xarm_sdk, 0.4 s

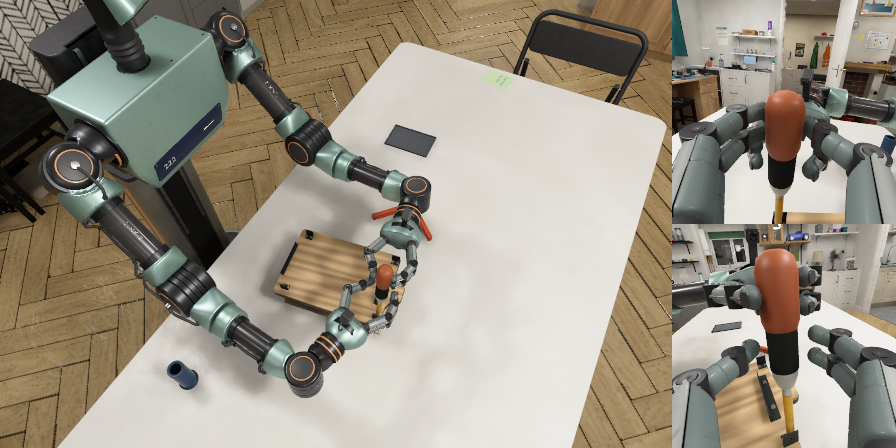R 667 -69 218, 19 98 -5, 98 -19 -1, 44, tips 0 -31 145, 12 30 147, -12 30 147. L 668 -54 264, 15 -99 6, -99 -15 2, 26, tips 0 23 144, 12 -21 146, -12 -21 146. Base. Camera 831 -444 1088, -32 46 -83, 86 51 -5
right.set_servo_cartesian([667.4, -69.3, 217.9, -170.5, -86.8, 69.8])
right.set_gripper_position(295)
right.move_thumb(0.0, -31.1, 145.4)
right.move_index(11.5, 29.7, 147.0)
right.move_middle(-11.5, 29.9, 147.0)
left.set_servo_cartesian([668.2, -53.5, 263.6, 20.1, -86.2, 78.7])
left.set_gripper_position(178)
left.move_thumb(0.0, 22.6, 144.4)
left.move_index(11.5, -20.8, 146.2)
left.move_middle(-11.5, -21.2, 146.2)
base.move(0.0, 0.0, 0.0)

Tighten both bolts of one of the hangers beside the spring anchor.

right.set_servo_cartesian([667.1, -69.3, 218.0, -170.7, -86.8, 69.9])
right.set_gripper_position(300)
right.move_index(11.5, 29.8, 146.9)
right.move_middle(-11.5, 30.0, 146.9)
left.set_servo_cartesian([668.1, -53.6, 264.2, 19.6, -86.1, 79.2])
left.set_gripper_position(80)
left.move_thumb(0.0, -8.9, 128.2)
left.move_index(11.5, 6.1, 134.3)
left.move_middle(-11.5, 4.7, 135.6)
base.move(0.0, 0.1, 0.0)
